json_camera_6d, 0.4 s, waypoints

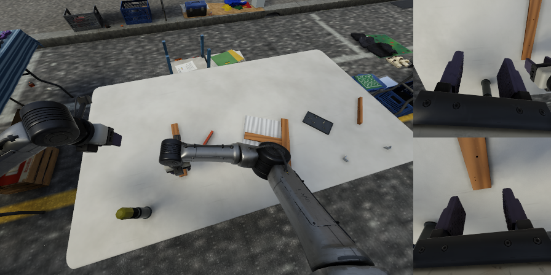R -114 132 602, 1 48 88, 97 -23 12, 57. L -328 10 461, 0 22 98, 100 0 0, 52. Base. Head 0 62. Camera 675, 0 -47 -88
{"right": {"position": [-0.114, 0.132, 0.602], "rotation": [-0.253, -0.850, 0.461, 0.967, -0.225, 0.115], "gripper": 0.057}, "left": {"position": [-0.328, 0.010, 0.461], "rotation": [0.000, -0.976, 0.219, 1.000, 0.001, 0.004], "gripper": 0.052}, "base": [0.000, 0.000, 0.000], "head": [0.002, 1.081]}

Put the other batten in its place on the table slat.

{"right": {"position": [-0.115, 0.134, 0.605], "rotation": [-0.253, -0.850, 0.461, 0.967, -0.225, 0.116], "gripper": 0.057}, "left": {"position": [-0.329, 0.010, 0.461], "rotation": [0.000, -0.976, 0.219, 1.000, 0.001, 0.005], "gripper": 0.052}, "base": [0.000, 0.000, 0.000], "head": [0.002, 1.081]}
